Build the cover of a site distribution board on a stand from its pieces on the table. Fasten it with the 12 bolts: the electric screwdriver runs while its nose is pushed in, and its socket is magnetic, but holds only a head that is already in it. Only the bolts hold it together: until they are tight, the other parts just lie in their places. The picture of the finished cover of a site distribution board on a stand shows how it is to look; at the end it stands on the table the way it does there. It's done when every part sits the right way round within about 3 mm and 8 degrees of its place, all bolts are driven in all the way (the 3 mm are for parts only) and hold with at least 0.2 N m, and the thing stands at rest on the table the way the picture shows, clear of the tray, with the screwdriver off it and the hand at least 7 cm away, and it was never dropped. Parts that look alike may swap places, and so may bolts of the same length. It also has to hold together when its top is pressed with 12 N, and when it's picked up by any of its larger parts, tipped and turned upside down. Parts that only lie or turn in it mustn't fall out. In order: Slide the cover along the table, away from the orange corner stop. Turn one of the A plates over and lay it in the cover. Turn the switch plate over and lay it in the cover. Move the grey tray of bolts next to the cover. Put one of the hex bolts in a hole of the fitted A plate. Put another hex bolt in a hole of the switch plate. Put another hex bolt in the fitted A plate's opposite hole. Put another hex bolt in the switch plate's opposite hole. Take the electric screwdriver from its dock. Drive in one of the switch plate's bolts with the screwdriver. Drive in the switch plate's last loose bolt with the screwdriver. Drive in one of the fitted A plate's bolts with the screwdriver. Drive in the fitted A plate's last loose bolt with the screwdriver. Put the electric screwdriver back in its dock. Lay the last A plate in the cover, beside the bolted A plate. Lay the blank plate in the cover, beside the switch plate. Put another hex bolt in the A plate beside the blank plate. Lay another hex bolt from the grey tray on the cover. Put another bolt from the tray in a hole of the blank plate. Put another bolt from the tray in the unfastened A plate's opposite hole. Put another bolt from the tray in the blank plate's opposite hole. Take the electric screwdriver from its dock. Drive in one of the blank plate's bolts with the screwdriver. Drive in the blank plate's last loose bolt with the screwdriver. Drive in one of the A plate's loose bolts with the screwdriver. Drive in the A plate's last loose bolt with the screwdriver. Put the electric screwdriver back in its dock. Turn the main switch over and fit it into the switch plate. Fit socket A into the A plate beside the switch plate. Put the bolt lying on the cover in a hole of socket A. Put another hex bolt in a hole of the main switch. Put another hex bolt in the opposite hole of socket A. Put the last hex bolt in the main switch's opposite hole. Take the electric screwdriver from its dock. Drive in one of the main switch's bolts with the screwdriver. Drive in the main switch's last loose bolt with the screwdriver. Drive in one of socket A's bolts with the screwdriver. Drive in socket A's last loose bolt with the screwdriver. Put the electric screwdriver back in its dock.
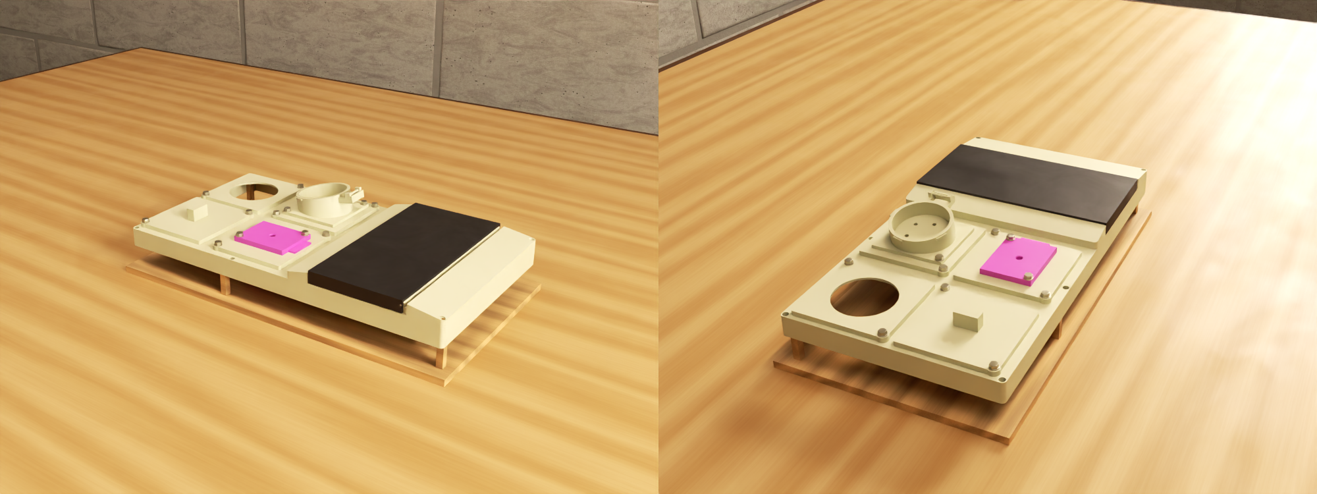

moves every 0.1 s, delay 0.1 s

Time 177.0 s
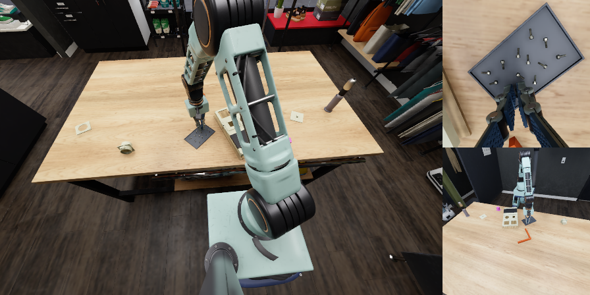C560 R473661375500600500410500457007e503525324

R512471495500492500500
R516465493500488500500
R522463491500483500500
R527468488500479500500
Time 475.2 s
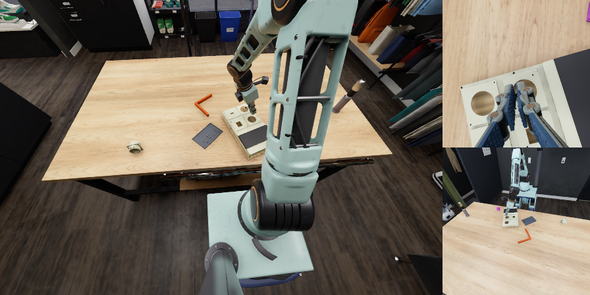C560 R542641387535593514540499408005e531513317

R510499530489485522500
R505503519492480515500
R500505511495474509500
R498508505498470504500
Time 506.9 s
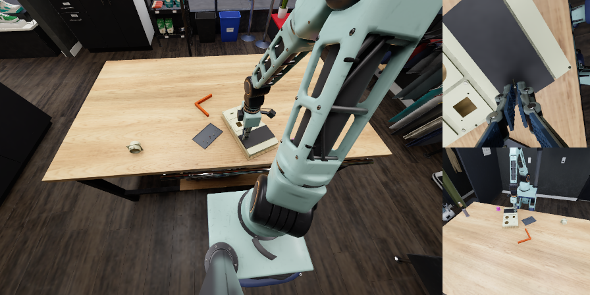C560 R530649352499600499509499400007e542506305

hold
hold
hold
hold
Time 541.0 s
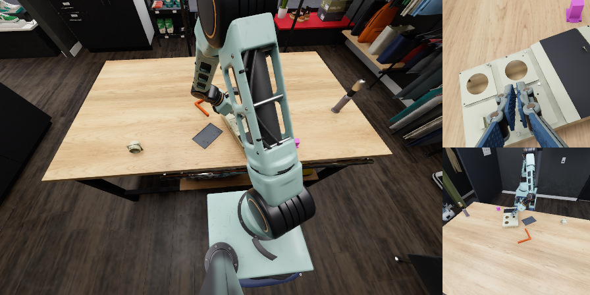C560 R525643382557579521536498407005e509518319

R472495531484480527500
R473497531483479526500
R476500526484477521500
R482502519487474515500
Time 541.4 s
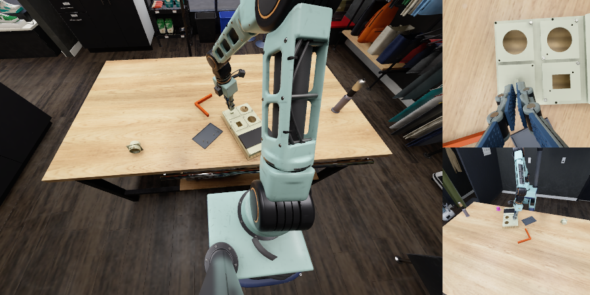C560 R512641395515598510564498423005e530519324

R488504511492471508500
R494507504497470503500
R496508501499469501500
R497508500500469500500
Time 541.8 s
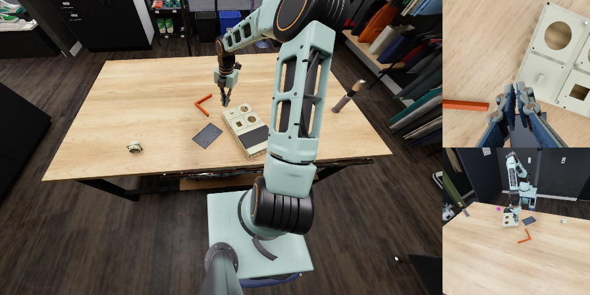C560 R506642400500600499590500456005e540528333

R498508500500470500500
R498506501500471500500
R499505501500477500500
R498503500500486500500
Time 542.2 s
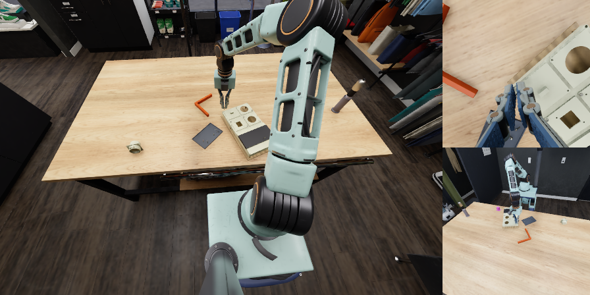C560 R506645401500600499600500501005e543531335

R499502500500493500500
hold
hold
hold
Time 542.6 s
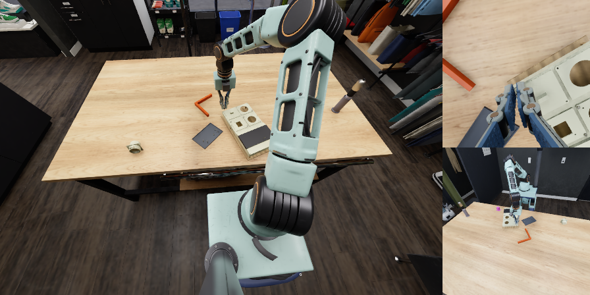C560 R505646401500600499599500515005e544533336

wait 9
R500501499
R499503499
R499504499
R500505499
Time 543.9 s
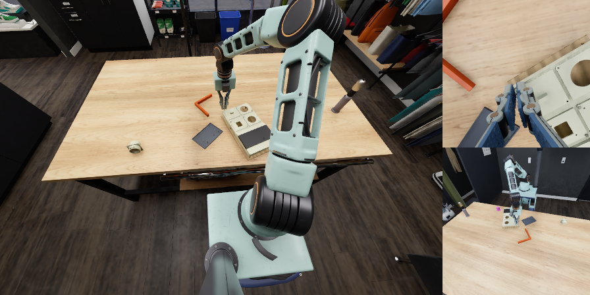C560 R505647401500600499599500514005e544533336

R500504499
R500503500
R500502500
R500502500
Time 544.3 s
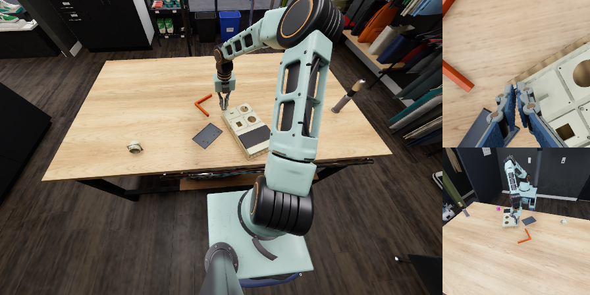C560 R505648401500600499599500514005e544533336

R500500500
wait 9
R500501500
R500502501
R499502500
hold
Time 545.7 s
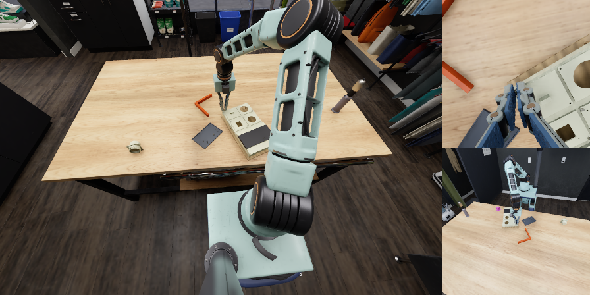C560 R505649401500600499599500514005e544534336

R499502499
R500502499
R501502499
R501501500
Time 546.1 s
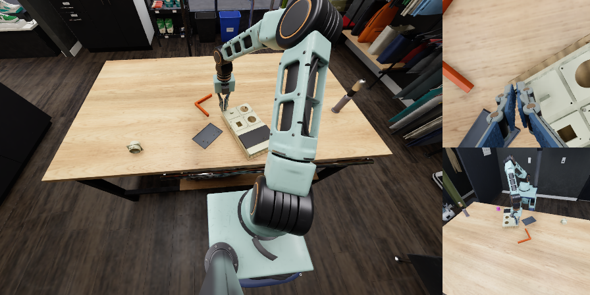C560 R505650400500600499599500515005e544534337

R501502500
R501502501
R501503501
R501502501
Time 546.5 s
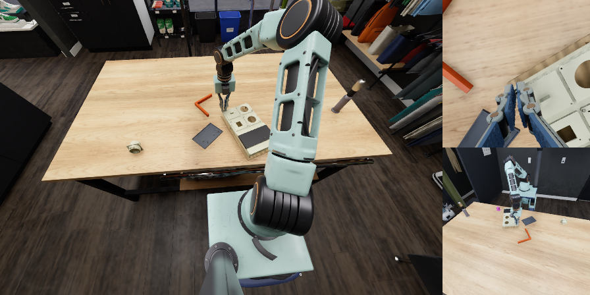C560 R505650401500600499599500515005e544534337

R500502501
hold
hold
R500502500
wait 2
